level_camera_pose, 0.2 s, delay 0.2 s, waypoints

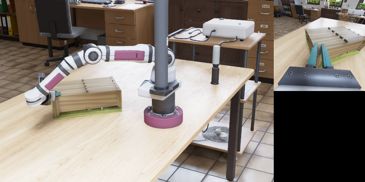R -374 642 1690, 16 28 95, 99 1 -17, 13. Camera 1517, -1 35 93, 100 2 0
R407661672516528595599501483013

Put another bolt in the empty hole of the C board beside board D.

R408658674516529594599501483013
